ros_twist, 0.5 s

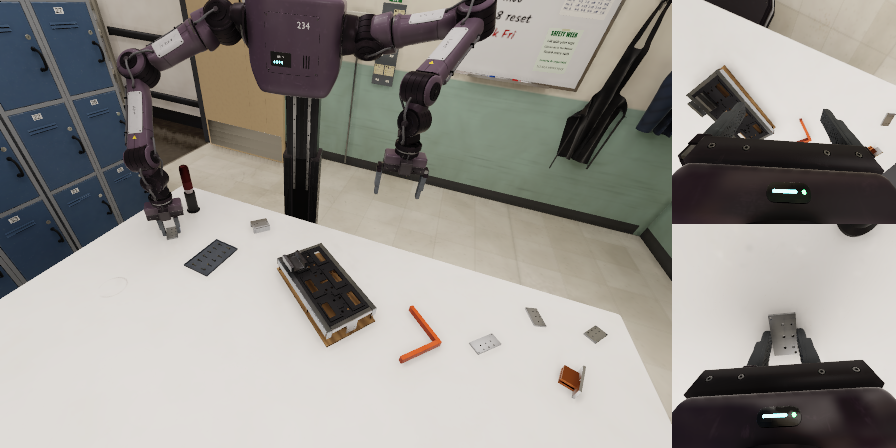R 362 -395 14, -1 0 -100, -49 87 1, 36. L 387 360 300, 0 0 -100, 0 100 0, 110. Base. Camera 1167 209 753, -79 -2 -61, -9 99 9

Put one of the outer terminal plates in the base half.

right_twist: {linear: {x: 0.001, y: 0.000, z: 0.038}, angular: {x: 0.00, y: 0.00, z: 0.02}}
right_gripper: {position: 0.026}
left_twist: {linear: {x: 0.000, y: 0.000, z: 0.000}, angular: {x: 0.00, y: 0.00, z: 0.00}}
left_gripper: {position: 0.110}
cmd_vel: {linear: {x: 0.000, y: 0.000}, angular: {z: 0.000}}
